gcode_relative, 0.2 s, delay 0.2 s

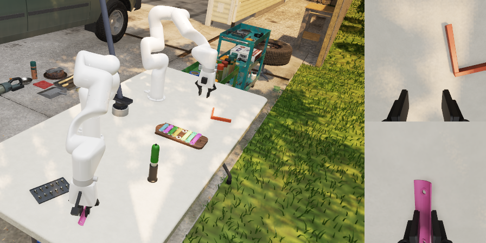R 386 -752 27, 0 0 -100, -92 -40 0, 14. L 400 330 150, 0 0 -100, 100 4 0, 45. Camera 1058 -1475 1010, -35 80 -49, 88 46 12

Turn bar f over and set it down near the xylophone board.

T1 G91 G1 X1.9 Y0.0 Z0.2 A0.0 B0.0 C0.0 S7.2
